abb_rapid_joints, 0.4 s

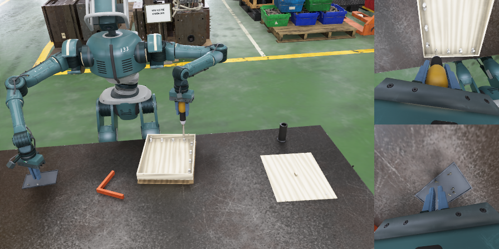R joints 81 46 -106 66 -87 67 42, 538 -361 46, -1 0 -100, -36 -93 1, 8. L joints 77 82 -78 130 -92 89 25, 332 324 201, 2 -1 -100, -38 -93 0, 36. Torso joints 401. Base. Camera 1708 281 1035, -84 4 -55, 7 100 -4
T_ROB_R: MoveAbsJ [80.8,46.0,-106.5,66.4,-86.6,66.7,41.8], vmax, fine, tool0;
T_ROB_R: g_MoveTo 8.0;
T_ROB_L: MoveAbsJ [77.4,82.3,-78.3,130.0,-92.3,89.3,25.3], vmax, fine, tool0;
T_ROB_L: g_MoveTo 35.9;
Set_torso [401.3];
Set_base [0.0,0.0,0.0];

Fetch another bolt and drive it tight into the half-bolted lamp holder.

T_ROB_R: MoveAbsJ [82.0,46.3,-109.0,65.8,-85.0,65.5,1.9], vmax, fine, tool0;
T_ROB_R: g_MoveTo 9.0;
T_ROB_L: MoveAbsJ [78.7,82.3,-79.5,130.0,-92.1,89.2,25.3], vmax, fine, tool0;
T_ROB_L: g_MoveTo 0.2;
Set_base [0.0,0.1,0.0];
